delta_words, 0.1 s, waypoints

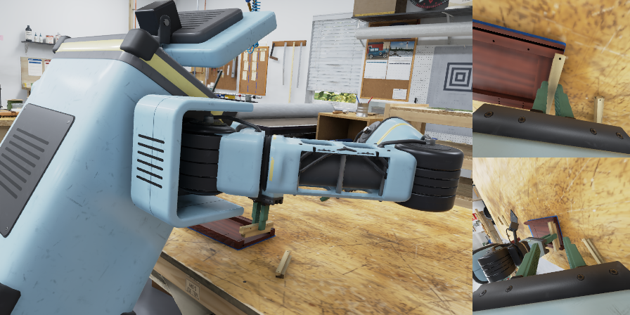R 237 263 1006, -48 71 52, 47 71 -53, 44. L 89 397 1072, -6 100 -6, 73 0 -69, 14. Base. Camera 447, 1 19 98, 100 -6 0

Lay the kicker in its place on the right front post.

R right 0 tipaway 0 L right 0 tipaway 0 close 14
